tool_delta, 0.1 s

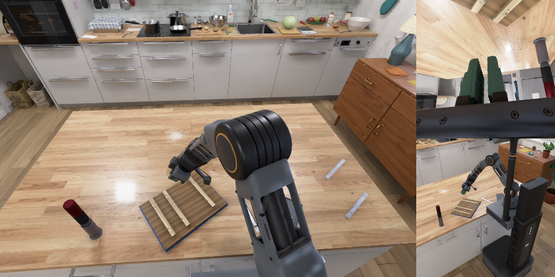R -129 634 473, -52 85 13, -16 6 -99, 9. Base. Camera 829, 0 68 73, 100 0 0

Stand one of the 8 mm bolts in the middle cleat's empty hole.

R547486488502494503501 B500500500
